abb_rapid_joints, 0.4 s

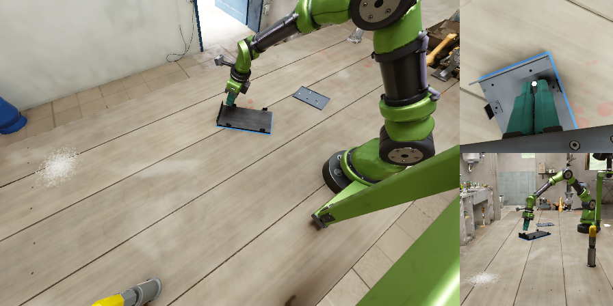R joints -30 36 -16 95 12 44 134, 481 171 64, 21 15 -97, 57 -82 0, 6. Camera 37 463 531, 43 -28 -85, -55 -84 0
MoveAbsJ [-29.7,36.3,-16.4,94.9,12.0,43.8,134.3], vmax, fine, tool0;
g_MoveTo 6.1;

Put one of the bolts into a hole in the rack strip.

MoveAbsJ [-28.3,38.2,-13.4,96.7,17.2,35.9,133.1], vmax, fine, tool0;
g_MoveTo 3.7;
